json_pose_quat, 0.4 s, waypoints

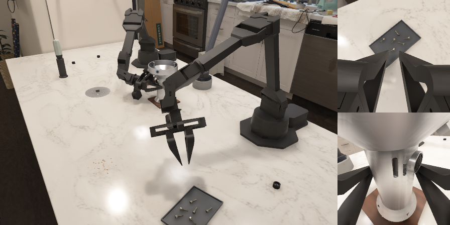R 262 35 83, -64 76 -13, 77 64 -1, 60. L 504 540 111, 17 63 -76, 91 -41 -13, 17. Camera 831 974 565, -47 -73 -49, -84 54 0
{"right": {"position": [0.262, 0.035, 0.083], "rotation": [0.600, -0.323, -0.678, -0.275], "gripper": 0.060}, "left": {"position": [0.504, 0.540, 0.111], "rotation": [0.236, -0.799, -0.492, -0.253], "gripper": 0.017}}

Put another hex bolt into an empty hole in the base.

{"right": {"rotation": [0.599, -0.324, -0.678, -0.276], "gripper": 0.056}, "left": {"position": [0.539, 0.619, 0.050], "rotation": [0.232, -0.685, -0.642, -0.254]}}
